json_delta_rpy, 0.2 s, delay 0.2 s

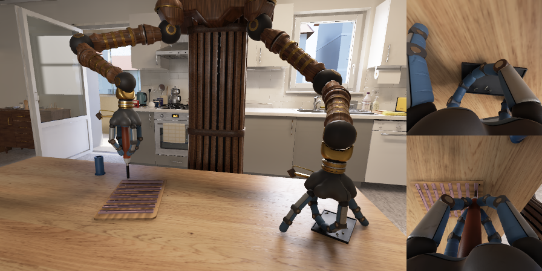R 525 -276 149, 6 -2 -100, -85 52 -6, 22, tips 0 -20 179, 21 1 179, 0 22 178, -21 1 178. L 681 457 5, 2 -5 -100, -93 -37 0, 0, tips 0 7 162, 126 0 172, 0 -8 162, -141 0 162. Base. Camera 1362 241 408, -96 -21 -20, -22 98 1

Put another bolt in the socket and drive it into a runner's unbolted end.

{"right": {"position": {"x": 0.5, "y": -2.2, "z": -4.5}, "grip": 0.04}}
